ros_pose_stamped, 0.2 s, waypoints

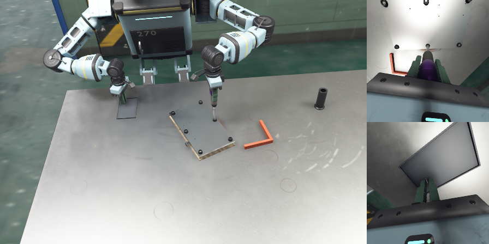R 302 -200 15, 0 0 -100, 93 -36 0, 8. L 504 246 185, 0 0 -100, -99 -17 0, 34. Base. Camera 1749 168 1287, -70 -4 -71, 2 100 -8
right_pose: {position: {x: 0.3022, y: -0.1999, z: 0.0150}, orientation: {x: 0.826, y: 0.564, z: 0.001, w: 0.001}}
right_gripper: {position: 0.0082}
left_pose: {position: {x: 0.5040, y: 0.2461, z: 0.1850}, orientation: {x: -0.764, y: 0.646, z: -0.001, w: 0.002}}
left_gripper: {position: 0.0342}
base: {forward: 0.0000, left: 0.0000, turn_left: 0.000}

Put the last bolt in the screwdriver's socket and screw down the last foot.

right_pose: {position: {x: 0.3026, y: -0.1997, z: 0.0150}, orientation: {x: 0.826, y: 0.564, z: 0.001, w: 0.001}}
right_gripper: {position: 0.0091}
left_pose: {position: {x: 0.5038, y: 0.2466, z: 0.1807}, orientation: {x: -0.763, y: 0.646, z: 0.002, w: 0.002}}
left_gripper: {position: 0.0003}
